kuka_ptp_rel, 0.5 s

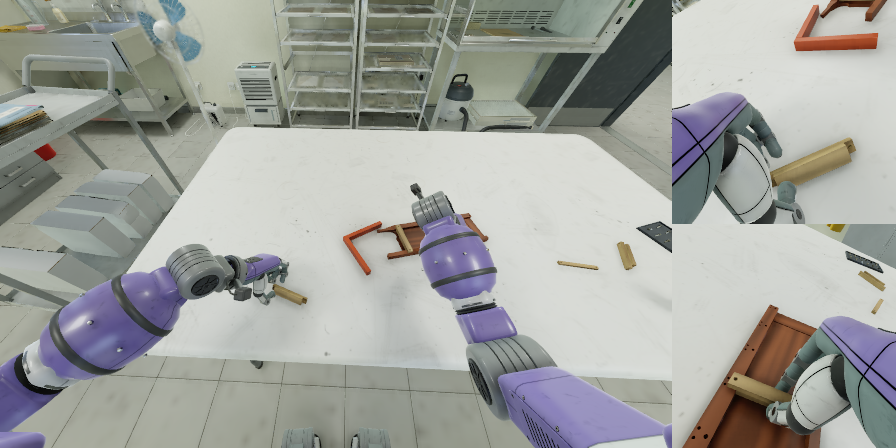R joints 48 13 -13 86 -21 -91 92, 568 -297 780, 26 3 -97, 17 -99 1, 3, tips 16 34 124, 16 59 126, 7 45 63, -10 43 56. L joints 36 50 -37 119 43 -59 29, 396 142 778, -19 -18 -97, -92 38 11, 16, tips 17 -25 106, 17 -69 108, 6 -44 74, -10 -40 66. Torso joints 429. Base. Head 0 50. Camera 164 0 1307, 64 0 -77, 0 -100 0

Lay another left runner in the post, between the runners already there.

R: PTP_REL {A1 0.03, A2 -0.01, A3 0.00, A4 0.03, A5 -0.01, A6 -0.05, A7 -0.03}
R: GRIP(11.2)
R: SET_thumb({thumb_x -1.2, thumb_y -6.2, thumb_z 0.3})
R: SET_index({index_x -1.1, index_y 6.8, index_z -0.9})
R: SET_middle({middle_x 0.0, middle_y -1.0, middle_z 6.1})
R: SET_ring({ring_x 0.0, ring_y -2.1, ring_z 6.0})
L: GRIP(16.4)
